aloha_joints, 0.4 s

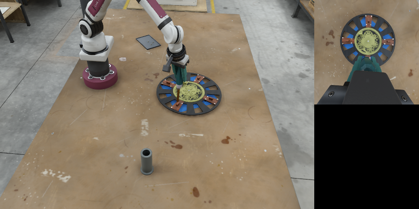R joints 29 31 99 7 62 -120, 401 -134 906, 15 28 -95, 87 -50 0, 28. Camera 385 -996 1563, -7 72 -69, 100 10 0
[0.506, 0.540, 1.722, 0.120, 1.075, -2.103, 0.35]

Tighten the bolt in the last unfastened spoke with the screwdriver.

[0.505, 0.544, 1.726, 0.123, 1.064, -2.101, 0.00]
